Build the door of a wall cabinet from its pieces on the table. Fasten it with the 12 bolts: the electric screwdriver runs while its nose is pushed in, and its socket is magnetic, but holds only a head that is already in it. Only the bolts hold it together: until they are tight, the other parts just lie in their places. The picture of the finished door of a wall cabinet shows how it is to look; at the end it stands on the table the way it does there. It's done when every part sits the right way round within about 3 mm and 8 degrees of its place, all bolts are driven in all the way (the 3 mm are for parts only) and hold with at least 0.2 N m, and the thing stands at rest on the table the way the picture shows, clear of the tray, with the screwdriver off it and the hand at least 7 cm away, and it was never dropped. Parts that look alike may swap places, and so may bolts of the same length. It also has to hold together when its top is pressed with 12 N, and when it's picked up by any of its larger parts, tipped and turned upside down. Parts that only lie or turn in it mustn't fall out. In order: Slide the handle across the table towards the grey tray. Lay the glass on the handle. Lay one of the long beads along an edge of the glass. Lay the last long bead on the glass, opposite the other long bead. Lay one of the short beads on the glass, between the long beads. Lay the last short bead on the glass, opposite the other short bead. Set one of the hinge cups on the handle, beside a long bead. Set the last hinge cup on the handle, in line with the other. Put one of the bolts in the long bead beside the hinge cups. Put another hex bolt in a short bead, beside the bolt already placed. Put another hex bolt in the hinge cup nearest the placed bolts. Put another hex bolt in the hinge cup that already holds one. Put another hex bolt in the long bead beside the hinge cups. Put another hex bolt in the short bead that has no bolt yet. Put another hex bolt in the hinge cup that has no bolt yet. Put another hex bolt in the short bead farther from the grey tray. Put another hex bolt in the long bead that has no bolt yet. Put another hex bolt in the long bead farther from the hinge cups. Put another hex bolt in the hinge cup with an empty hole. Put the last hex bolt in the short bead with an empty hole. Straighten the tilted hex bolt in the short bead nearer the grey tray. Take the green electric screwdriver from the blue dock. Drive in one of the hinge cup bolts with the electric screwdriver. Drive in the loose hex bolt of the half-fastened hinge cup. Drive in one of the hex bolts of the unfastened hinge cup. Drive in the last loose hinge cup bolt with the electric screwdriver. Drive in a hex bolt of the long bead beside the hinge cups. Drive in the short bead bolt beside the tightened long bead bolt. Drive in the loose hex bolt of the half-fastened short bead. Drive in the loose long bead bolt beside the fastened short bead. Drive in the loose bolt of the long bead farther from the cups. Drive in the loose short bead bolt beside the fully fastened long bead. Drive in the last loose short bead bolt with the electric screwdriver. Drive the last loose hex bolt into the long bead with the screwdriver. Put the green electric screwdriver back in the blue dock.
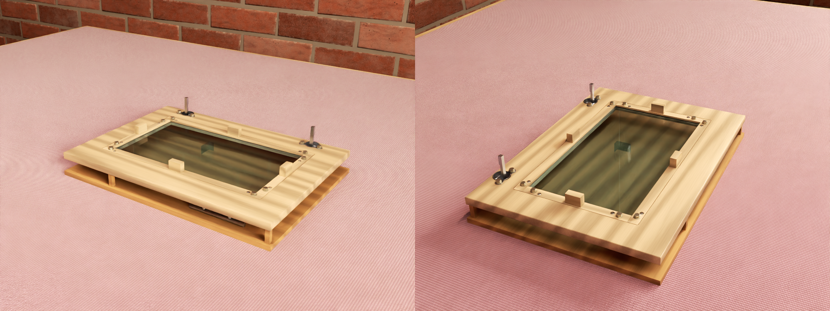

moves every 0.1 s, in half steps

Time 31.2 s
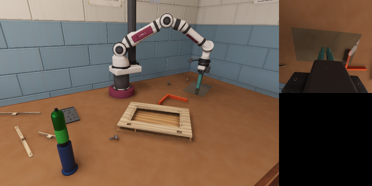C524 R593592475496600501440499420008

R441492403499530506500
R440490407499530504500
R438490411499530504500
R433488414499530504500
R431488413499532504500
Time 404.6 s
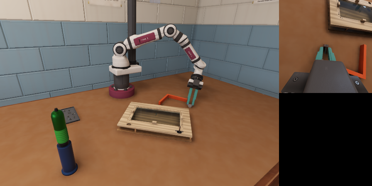C524 R572604442470575442405485529016

hold
hold
hold
hold
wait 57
R500496500
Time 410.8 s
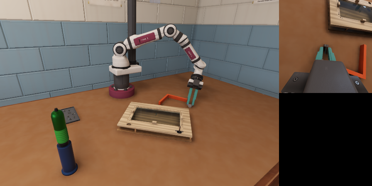C524 R572604442470575442405485529016

R500482502
R501464504496500499500
R504450511482500496500
R506446520470500496500
R507452526464498494500
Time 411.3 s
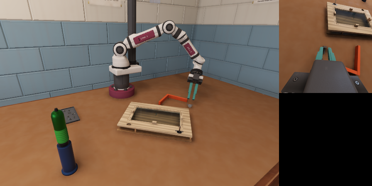C524 R573596444472571436405489529016

R505466524465498492500
R501492513475500494500
R500512502488500497500
R498512498
hold
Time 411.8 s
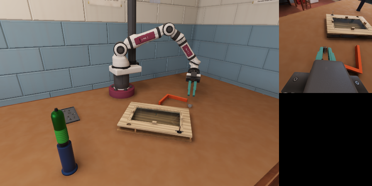C524 R574592448475557422405500530016

hold
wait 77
R500504500
R499514496
R498524491
R497534487
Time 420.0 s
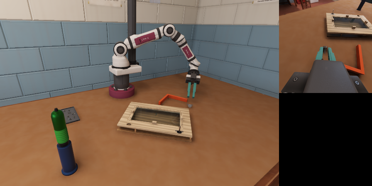C524 R573595447475557422405499530016

R495542485
R497538487
R496528491
R497520493
R497514493
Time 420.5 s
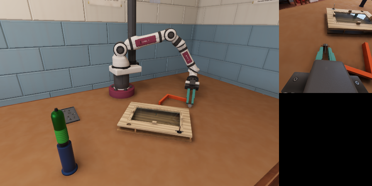C524 R572604444475557422405499530016

hold
hold
hold
R500500500500500500497
R500500500500500500496
R500500500500500500508
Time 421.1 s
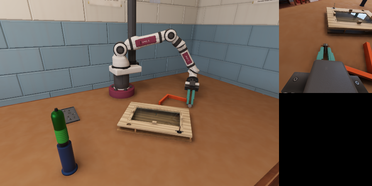C524 R572604443475557422405499530012

R500500500500500500497
R500500500500500500497
R500500500500500500497
hold
hold
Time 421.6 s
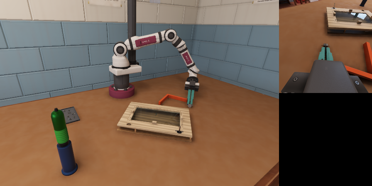C524 R572604443475557422405499530004

R500500500500500500497
hold
hold
R500500500500500500508
hold
hold
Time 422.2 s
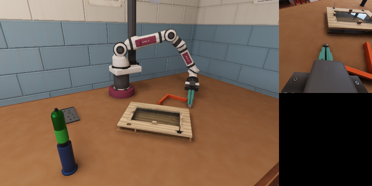C524 R572604443475557422405499530004

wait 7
R500500500500500500506
R500498500
R500494500
R500488500
R500484500
R500482500
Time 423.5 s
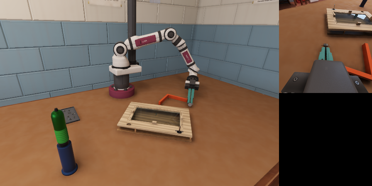C524 R572602443475557422405500530004

R500482500
R500486498
hold
hold
hold
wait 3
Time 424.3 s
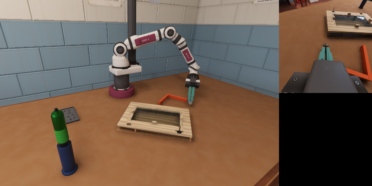C524 R572600443475557422405499530004

R500498500500500502490
R495488497501496506500
R490480490499488512500
R482478480501480523500
R474482470501472535500
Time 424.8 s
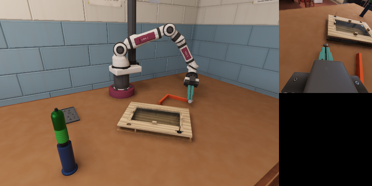C524 R570596441477555420403490522003

R469484465501466543500
R465486462502464548500
R463488461503466550500
R461490461503466550500
R461490463505466550500
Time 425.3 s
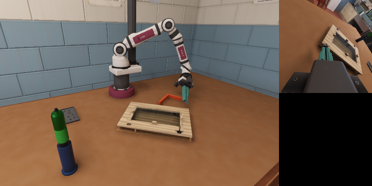C524 R560593430482549415417446487003

R461488463505466550500
R459488462505468550500
R457490462507468551500
R455490463509468551500
R453488463509468551500
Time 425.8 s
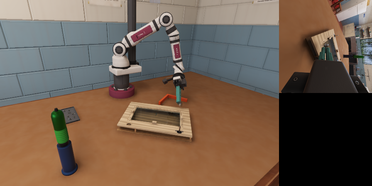C524 R549590420486549414458418460003

R451488461509470551500
R447490460511470552500
R447492460512470550500
R445492459514470550500
R446492457514470550500
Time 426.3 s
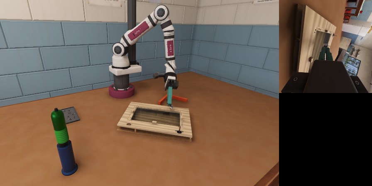C524 R534588409488553416512417445003

R442492457514468550500
R440492458514468548500
R435492461516468549500
R431490458516468549500
R429490458516468549500
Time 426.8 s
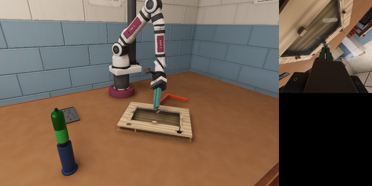C524 R519586400488560421557439445003

R427492459516468547500
R425494461516466547500
R422496462516466547500
R424498463514464546500
R428504466513466542500
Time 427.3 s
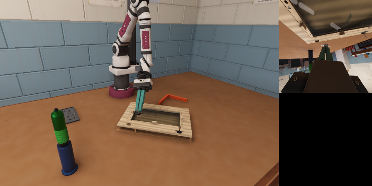C524 R497585389485567427593483466003

R435512471514470538500
R455524480509480526500
R480530489503490513500
R493526494
R498518498
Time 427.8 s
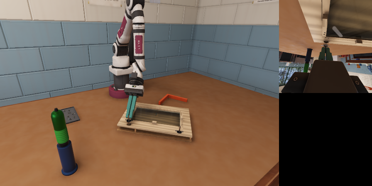C524 R489591386484569429598500478003

R500510500500500500500
hold
hold
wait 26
R500504498
R501506496
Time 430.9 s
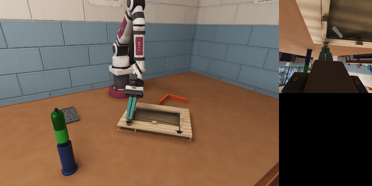C524 R489593385484569429598500478003

R500506498
R500504500
R500504500
R500502498
hold
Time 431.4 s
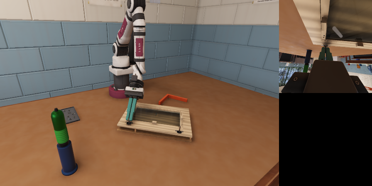C524 R489594385484569429598500478003

R500502500496500501500
R500502500489500502500
R500502502483500504500
R500504502481500504500
R501506504483500504500
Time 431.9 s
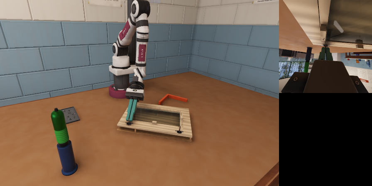C524 R489594386482559422598500478003

R502506502
R502508500
R500506500
hold
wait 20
R500502500500500500514
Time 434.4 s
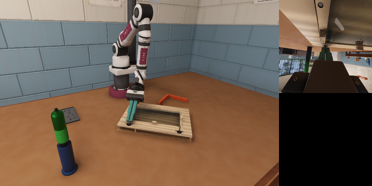C524 R489595386481557420598501478003

R500502500500500500510
hold
R500502500
hold
hold
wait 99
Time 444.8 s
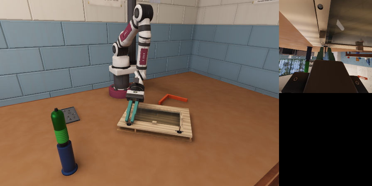C524 R489596386481557420598501478013

R500488500
R500470502
R492452500500506498500
R478440497499516494500
R462442496497532487500
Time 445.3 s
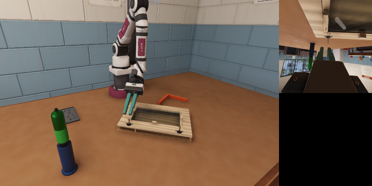C524 R487586386479557421596498473013

R447458499494546480500
R438474501493554478500
R436482502495556476500
R438490501493556476500
R442496502491554476500
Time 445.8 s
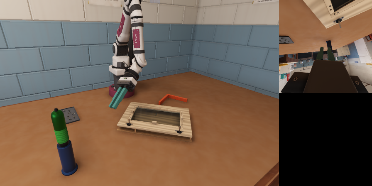C524 R470579386455561434568476431013

R442500502491554476500
R444500502491554476500
R444502502491554476500
R446502505489554475500
R448502505487554475500
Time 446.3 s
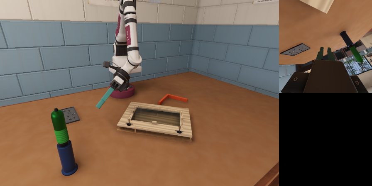C524 R455579386443568454520458412013

R450502503487554475500
R450504503487552477500
R450504505485552476500
R449504507485552476500
R451504508485552476500
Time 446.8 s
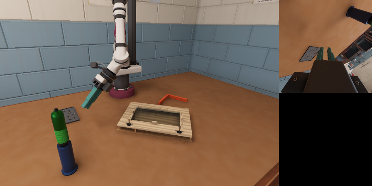C524 R442580388442577473467448421013

R451506508483552476500
R451506508482552478500
R451506508482552478500
R453506508482552478500
R453506510482552480500
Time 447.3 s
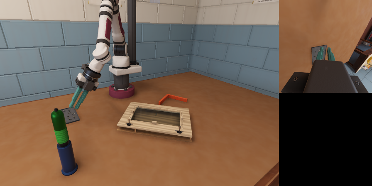C524 R428582390450585486425449457013

R451508508482552480500
R451510510482552482500
R450510512482552482500
R452510512480552481500
R450512512480552481500
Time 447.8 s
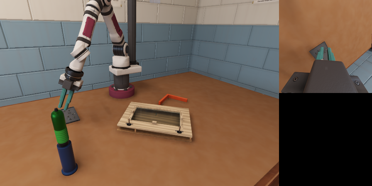C524 R416584393460591492408460502013

R450514514479552483500
R450514514479552483500
R450512514481552484500
R450514516481554486500
R449518518479554485500
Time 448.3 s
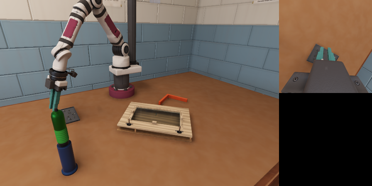C524 R402589398472595491420482557013

R450522516479552485500
R452524514482550488500
R458528513484544488500
R471530510490532492500
R484530507495518497500
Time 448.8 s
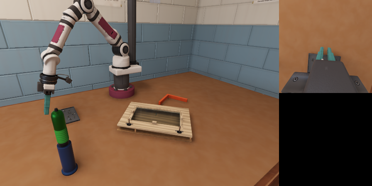C524 R392595401478597487445499583013

R493522505498508500500
hold
hold
hold
R500500498
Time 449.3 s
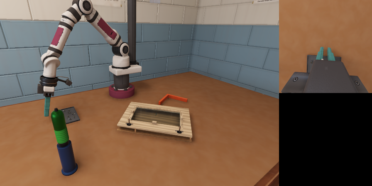C524 R391598402477596487448500585013

hold
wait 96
R500500500500500500503
R502494502498504498500
R507488508499510496500
R515490518501520494496
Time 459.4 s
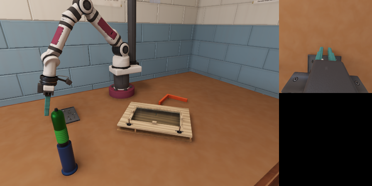C524 R391597402478597486449501586016

R525498528502530490500
R534504534503538486500
R537510539506546483500
R537516537506546483500
R534520534505540487500
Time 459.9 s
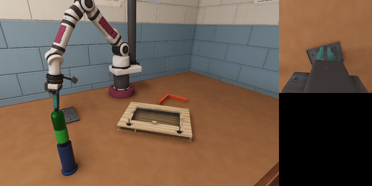C524 R400598411487599496484502599012

R523524524506528491500
R510526510
R502524502500504498500
R500520500
R500512500
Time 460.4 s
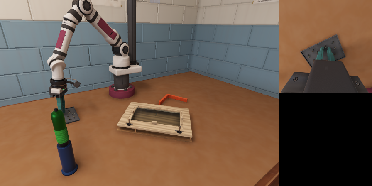C524 R403604414491600500498500600012

hold
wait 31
R500502502
hold
hold
R500500500500500500488
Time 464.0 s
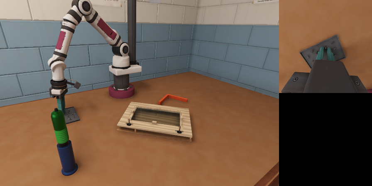C524 R403605414491600499497500600012

hold
hold
hold
hold
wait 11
R500490498
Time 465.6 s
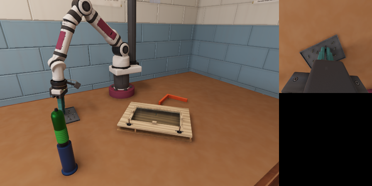C524 R403605414491600499497500600006

R502474498
R521462490501498494500
R550462478503494486500
R575466467505494479500
R590472464504494470500
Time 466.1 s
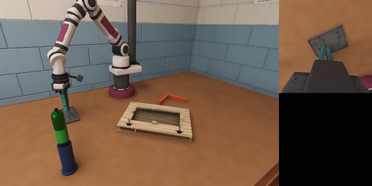C524 R412597410498600501495499600006

R600478465502494464500
R602482465500494461500
R603484467501494459500
R605486470502496455500
R607488470501498451500
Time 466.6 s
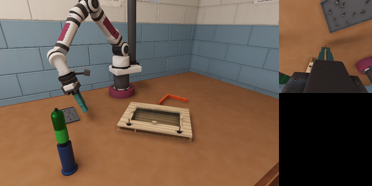C524 R438592401531595504489499599006

R606488472499498449500
R608488476499500447500
R607490480502502445500
R606492484503504441500
R605492486505506440500
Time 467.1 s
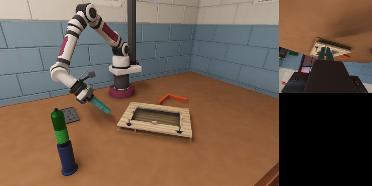C524 R469589395574567505490503599006

R603494488507508440500
R598500491506510444500
R579508493506510454500
R548518496504508470500
R523524499503504486500
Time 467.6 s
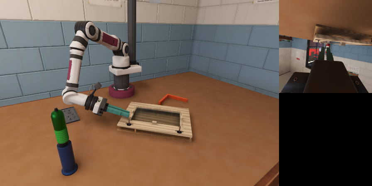C524 R489592393594534502498501600006

R508522500
R502514500
hold
hold
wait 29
R502502500
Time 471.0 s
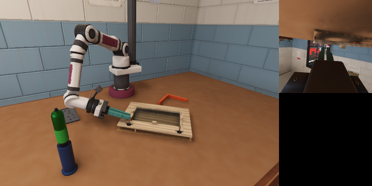C524 R489594393594533502498500600006

R504504501
R504506501
R502506500
R500506500
hold
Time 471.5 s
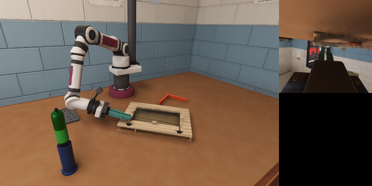C524 R490595393594533502498500600006

hold
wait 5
R500502502
R500504502
R500506502
R500504500
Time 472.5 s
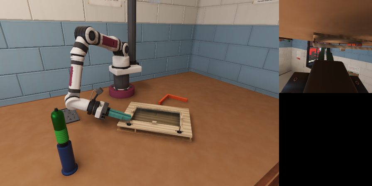C524 R490596393594533502498500600006

R502502498
R502502500500500500500
hold
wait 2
R500502500
hold
